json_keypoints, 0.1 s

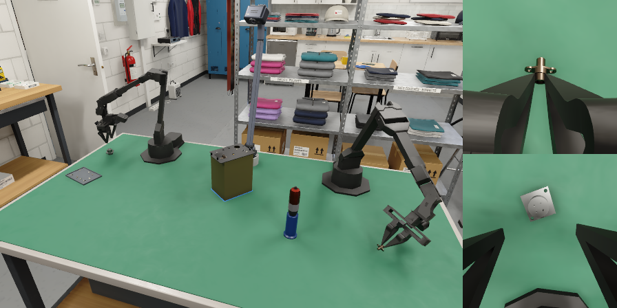R 130 -727 851, -1 -1 -100, -97 -25 1, 62. L 488 575 806, 29 -53 -80, -71 -68 20, 7. Camera 1341 318 1507, -85 -26 -45, -29 96 0
{"right": {"points": [131.2, -726.5, 970.8, 169.1, -716.9, 850.3, 90.2, -737.7, 851.4]}, "left": {"points": [453.8, 638.9, 901.5, 478.7, 566.2, 808.4, 497.7, 584.4, 803.1]}}

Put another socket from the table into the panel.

{"right": {"points": [131.2, -726.4, 970.8, 169.2, -716.8, 850.2, 90.2, -737.6, 851.4]}, "left": {"points": [459.3, 613.9, 926.3, 473.0, 541.3, 831.2, 491.0, 553.2, 827.2]}}
